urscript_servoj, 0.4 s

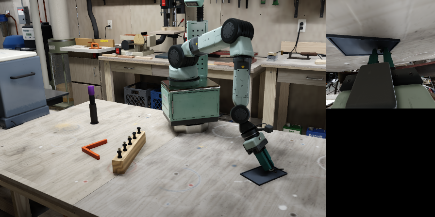R joints -25 64 -15 104 -50 -31 -147, 535 154 25, 42 37 -83, -66 75 0, 19. Camera 1541 -449 627, -93 19 -31, 21 98 -3
servoj([-0.4337, 1.1120, -0.2568, 1.8177, -0.8695, -0.5451, -2.5571])
rq_move(203)

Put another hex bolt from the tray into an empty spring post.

servoj([-0.4324, 1.1196, -0.2591, 1.8146, -0.8665, -0.5501, -2.5605])
